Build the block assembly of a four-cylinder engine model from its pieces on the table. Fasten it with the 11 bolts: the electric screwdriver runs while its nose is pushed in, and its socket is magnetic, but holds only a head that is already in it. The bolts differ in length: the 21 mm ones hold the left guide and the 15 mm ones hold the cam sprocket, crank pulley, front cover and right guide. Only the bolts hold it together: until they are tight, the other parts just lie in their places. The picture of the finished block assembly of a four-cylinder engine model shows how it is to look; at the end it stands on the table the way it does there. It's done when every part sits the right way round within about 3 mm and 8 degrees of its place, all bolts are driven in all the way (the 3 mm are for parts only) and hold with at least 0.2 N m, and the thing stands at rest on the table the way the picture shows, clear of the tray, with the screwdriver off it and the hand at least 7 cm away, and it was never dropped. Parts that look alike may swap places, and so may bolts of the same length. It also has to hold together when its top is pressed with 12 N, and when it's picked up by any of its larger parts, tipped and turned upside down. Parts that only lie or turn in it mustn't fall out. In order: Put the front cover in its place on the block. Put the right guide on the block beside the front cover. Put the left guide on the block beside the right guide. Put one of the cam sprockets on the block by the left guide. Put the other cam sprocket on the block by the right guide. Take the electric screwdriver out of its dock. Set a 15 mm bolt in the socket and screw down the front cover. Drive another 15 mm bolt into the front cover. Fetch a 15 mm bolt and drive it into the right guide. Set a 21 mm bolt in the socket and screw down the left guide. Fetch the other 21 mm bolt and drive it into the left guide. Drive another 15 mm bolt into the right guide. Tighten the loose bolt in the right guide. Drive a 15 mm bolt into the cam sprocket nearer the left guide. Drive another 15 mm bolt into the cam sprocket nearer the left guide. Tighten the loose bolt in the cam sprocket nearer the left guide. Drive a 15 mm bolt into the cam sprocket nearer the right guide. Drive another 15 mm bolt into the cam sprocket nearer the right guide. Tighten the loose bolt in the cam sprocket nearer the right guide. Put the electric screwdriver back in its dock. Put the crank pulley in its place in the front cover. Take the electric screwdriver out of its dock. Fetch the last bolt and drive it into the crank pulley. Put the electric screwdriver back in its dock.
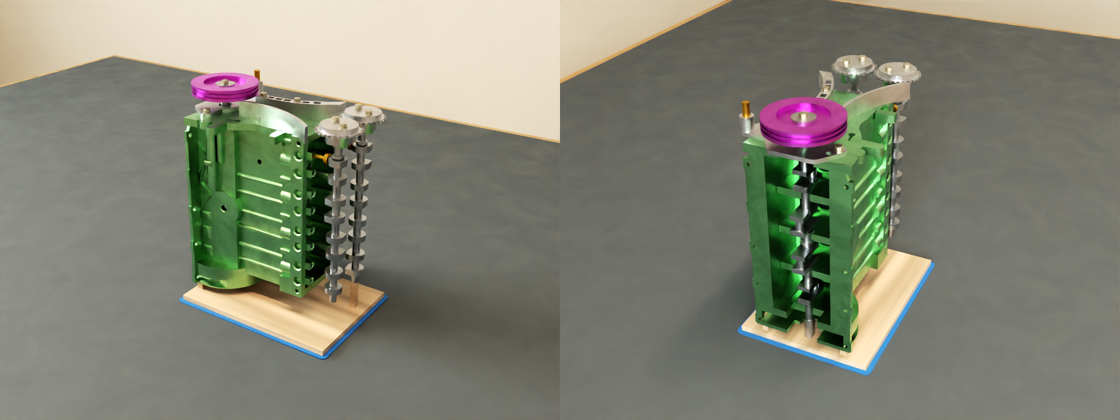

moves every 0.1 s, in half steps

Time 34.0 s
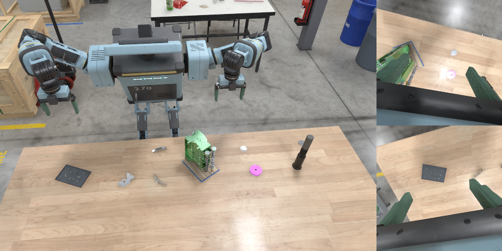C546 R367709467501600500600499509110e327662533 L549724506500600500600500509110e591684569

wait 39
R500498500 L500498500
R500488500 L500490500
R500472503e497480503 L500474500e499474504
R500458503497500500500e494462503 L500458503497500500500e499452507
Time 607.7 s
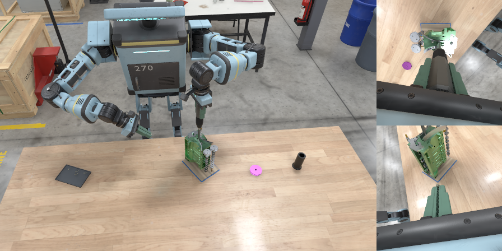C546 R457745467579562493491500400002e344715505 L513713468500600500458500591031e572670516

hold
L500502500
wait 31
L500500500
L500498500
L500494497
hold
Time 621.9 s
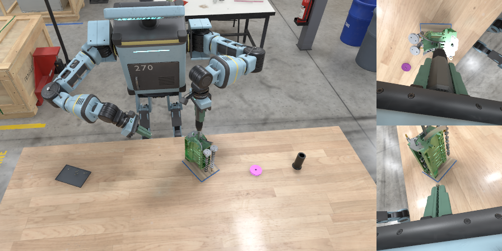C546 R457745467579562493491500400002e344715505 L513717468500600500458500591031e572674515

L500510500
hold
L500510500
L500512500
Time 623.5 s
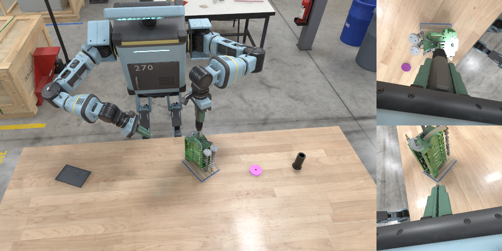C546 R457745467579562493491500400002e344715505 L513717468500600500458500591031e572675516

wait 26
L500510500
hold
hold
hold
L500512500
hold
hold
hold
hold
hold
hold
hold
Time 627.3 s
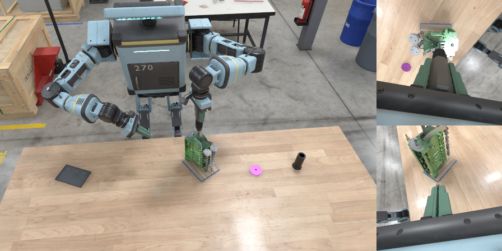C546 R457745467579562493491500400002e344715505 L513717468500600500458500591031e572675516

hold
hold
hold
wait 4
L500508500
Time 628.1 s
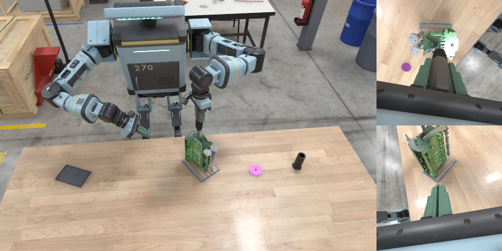C546 R457745467579562493491500400002e344715505 L513717468500600500458500591031e572675516

L500504500
L500494500
L500484500
L503472497
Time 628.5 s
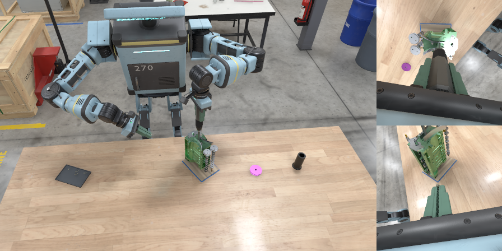C546 R457746467579562493491500400002e344715505 L513716467500600500458500591031e572674515

L505456491
L509466484
L513484480
L513502480
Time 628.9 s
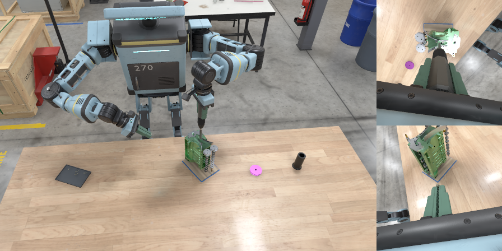C546 R457745467579562493491500400002e344715505 L515710464500600500458500591031e571671515

L511514485
L507520493
L501516499
L499508501
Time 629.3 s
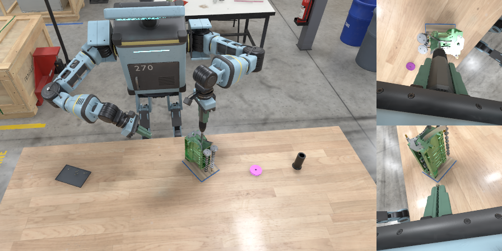C546 R457745467579562493491500400002e344715505 L516714462500600500458500591031e571673515

hold
hold
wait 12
L501502501
L501506501
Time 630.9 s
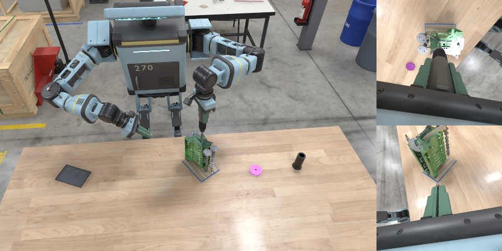C546 R457745467579562493491500400002e344715505 L516714463500600500458500591031e571674515

L501508501
L500506500
L497502497
L494500497
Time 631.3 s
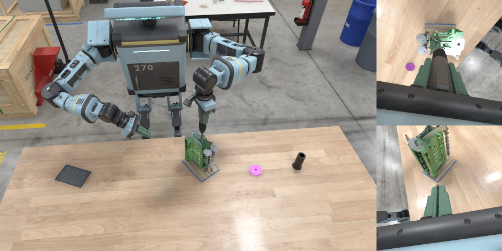C546 R457745467579562493491500400002e344715505 L516715462500600500458500591031e571674515

L499500499
L506500500
L506500503
L497500506
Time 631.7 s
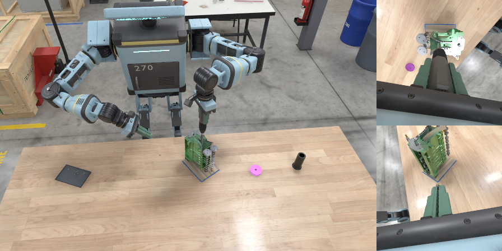C546 R457745467579562493491500400002e344715505 L516715463499600500458500591031e572674515

L496500502
L497500494
L500502494
L501502501
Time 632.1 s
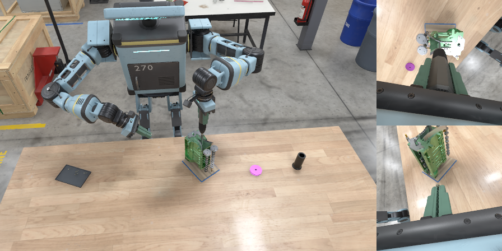C546 R457746467579562493491500400002e344715505 L516716462500600501458499591031e571674514

hold
hold
hold
hold
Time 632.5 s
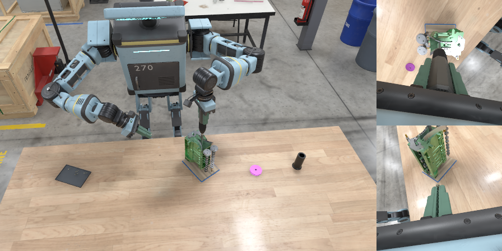C546 R457745467579562493491500400002e344715505 L516716462500600500458500591031e571675515

hold
L500500500
L500504500
L500508500
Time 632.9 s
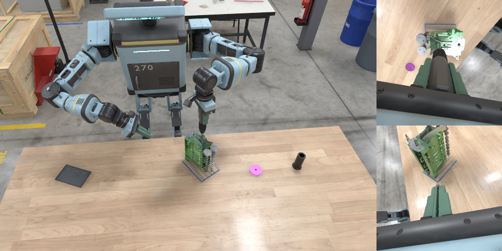C546 R457745467579562493491500400002e344715505 L516716462500600500458500591031e571675515

L500510500
hold
hold
hold
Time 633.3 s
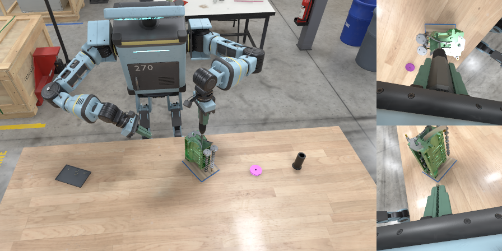C546 R457746467579562493491500400002e344715505 L516716462500600500458500591031e571675515

hold
hold
hold
L501508501
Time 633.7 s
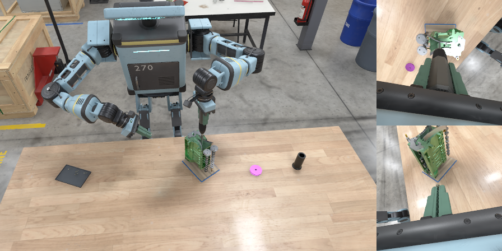C546 R457746467579562493491500400002e344715505 L516716462500600500458500591031e571675515

L500510500
hold
L500508500
hold
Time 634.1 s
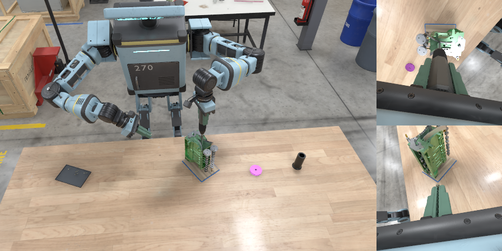C546 R457745467579562493491500400002e344715505 L516717462500600500458500591031e571675515

L500510500
hold
hold
hold
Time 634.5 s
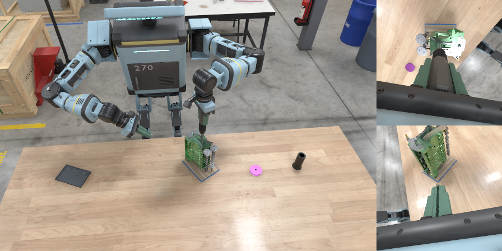C546 R457745467579562493491500400002e344715505 L516717462500600500458500591031e571675515

hold
L500510500
hold
hold
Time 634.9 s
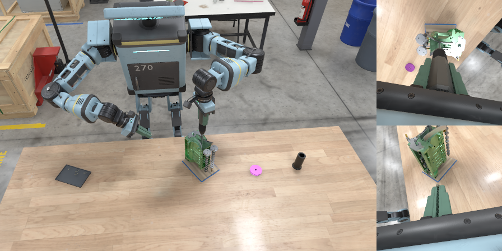C546 R457745467579562493491500400002e344715505 L516717462500600500458500591031e571675515

hold
L500510500
hold
hold
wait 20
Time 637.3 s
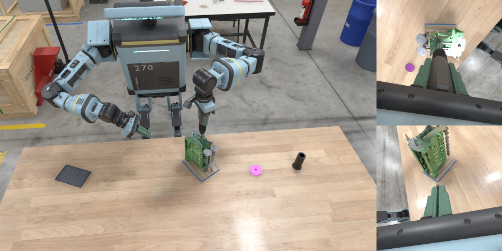C546 R457745467579562493491500400002e344715505 L516717462500600500458500591031e571675515

R506500500 L500508500
R513500501 L500504500
R524498500 L501496499
R538494503 L500486500
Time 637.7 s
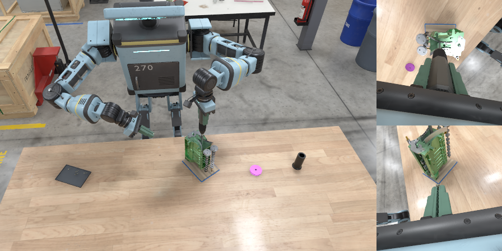C546 R460745468579561493491500400002e346715504 L516716462500600500458500591031e571675515

R545488504 L494474500500500503500
R547482502 L483458503500500511500
R538482503 L463454507501500523500
R527484500 L440458509504500537500
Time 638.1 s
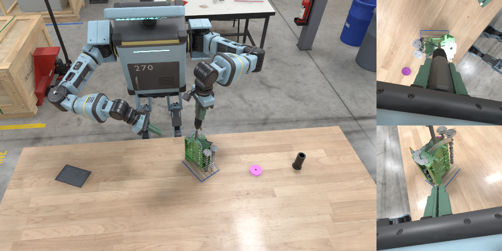C546 R469741468578562493491500400002e354715499 L511709463488599501458494591031e571673515

R514486499 L423464510505500548500
R508490500 L413472512505500554500
R504494501 L427478511505500545500
L451484509504500531500
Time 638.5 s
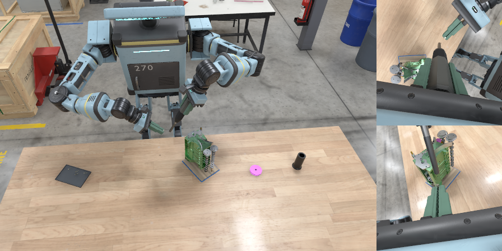C546 R471739468578562493491500400002e356714497 L494703466455589504463477590031e571678514

L473490505502500518500
hold
hold
L500498500
R497500500
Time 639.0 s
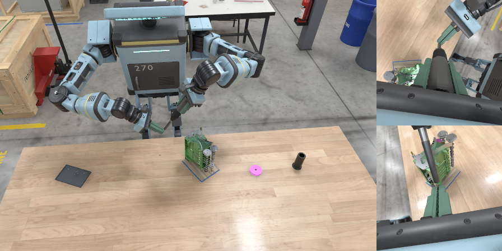C546 R471739468579562493491500400002e356714497 L492702466451587505465475590031e571680514

hold
R500500500
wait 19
R503498500
R506494500
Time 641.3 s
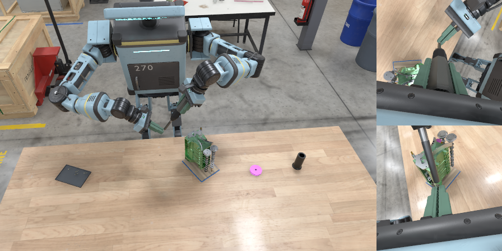C546 R471739468579562493491500400002e356714497 L492702466451587505465475590031e571680514

R508492500
R506492500
R501492501
R496492502
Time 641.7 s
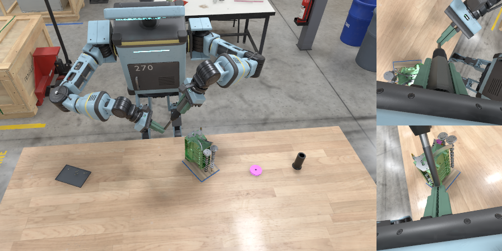C546 R472738468578562493491500400002e357713497 L492702466451587505465475590031e571680514

R499494499
R506500497
R507500498
R503498506
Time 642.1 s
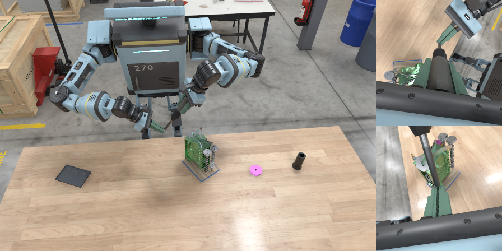C546 R472738468578562493491500400002e357713496 L492702466451587505464475590031e571680514

R497496506
R496496499
R498496496
R503496500
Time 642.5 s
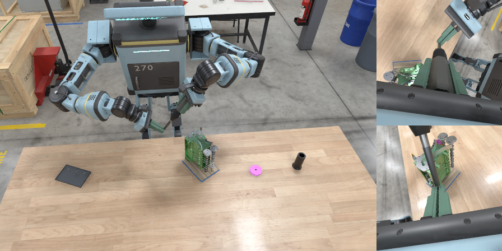C546 R472737468578562493491500400002e357713497 L492702466450587505465475590031e571680514

R506492503 L500502500500500500500
R509488502e505490491
R509486502 L499502501
R507488501
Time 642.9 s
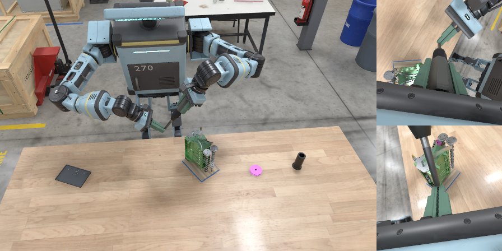C546 R473737468578563493491500400002e357712495 L492702466450587505465475590031e571680514

R507490501499500486500
R507492501499500472500
R506494500498500473500
hold
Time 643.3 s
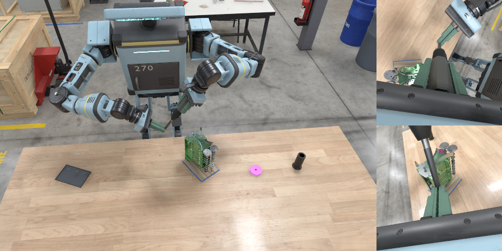C546 R473736468585552492491501400002e355716498 L492701466451587505464475590031e572680514

R501498501
R499504501
R497504503
R499502501
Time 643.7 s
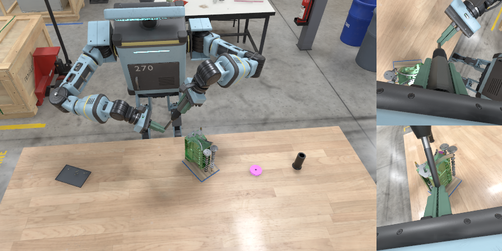C546 R473737468586551492491500400001e354717499 L492702466450587505465475590031e572680514

hold
hold
hold
L497500500
hold
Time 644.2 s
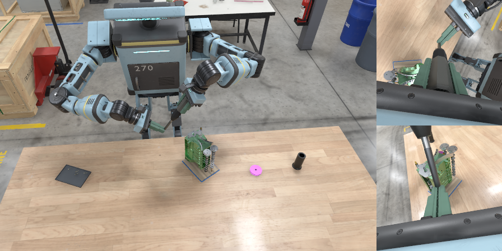C546 R473737468586551492491500400001e354718499 L492702466451587505465475590031e572680514

hold
hold
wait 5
R501500501500500497514
hold
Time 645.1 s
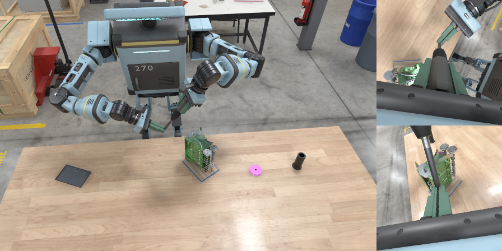C546 R473737468586550492491501400009e354718500 L492702466451587505464475590031e571680514

hold
hold
hold
hold
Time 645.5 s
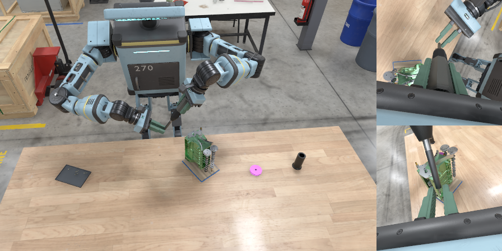C546 R473737468587550492491501400015e354718500 L492702466450587505465475590031e571680514

hold
hold
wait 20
R497498500 L504498498499500499500
R493496499 L514496497500500494500
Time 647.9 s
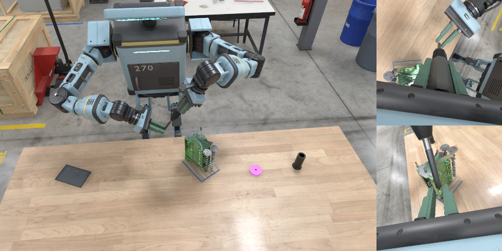C546 R473737468586550492491501400015e354718500 L492702466451587504464475590031e571680514

R484496499501502501500 L531494493500500489500
R470496500503504503500 L549494485498500482500
R455500499506512503500 L567492480498500473500
R440508497513520504500 L581490477497500468500
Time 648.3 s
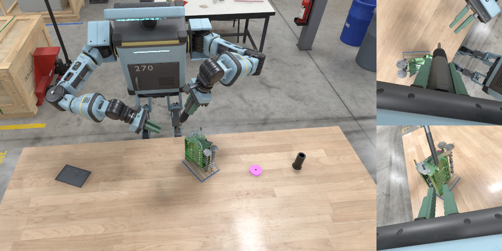C546 R468736468586551491488502401015e349717502 L500702464461592504462480590031e571677515

R428518493519530506500 L590492474496500463500
R416528491523540508500 L594492472496500463500
R410538491527544509500 L585498475496500466500e500470506
R410542491527544509500e448488544 L571504482496500472500e502470510
